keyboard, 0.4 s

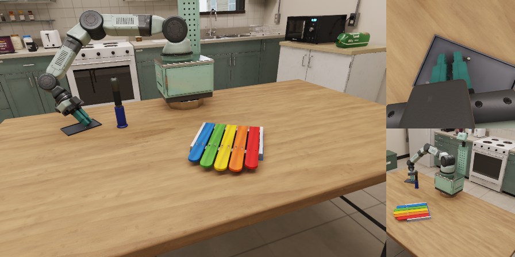R -489 409 961, 62 77 -15, -24 0 -97, 12. Camera 431, -2 43 90, 100 4 0

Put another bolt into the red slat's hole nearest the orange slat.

> a1 r4 i1 j1
